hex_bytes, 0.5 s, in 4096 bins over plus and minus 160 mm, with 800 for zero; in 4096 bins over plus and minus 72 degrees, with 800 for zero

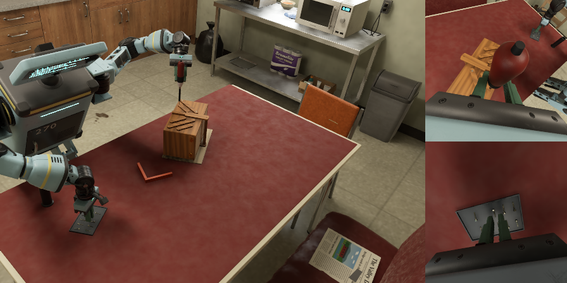R -391 1139 998, 0 100 0, -21 0 -98, 11. L -90 844 1666, 5 70 -71, -100 -1 -7, 33. Base. Camera 1174, 5 59 81, 100 -8 0

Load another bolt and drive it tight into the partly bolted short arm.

8177DD8567FB8127E9E6C7D07C681B800800800CB5800800800
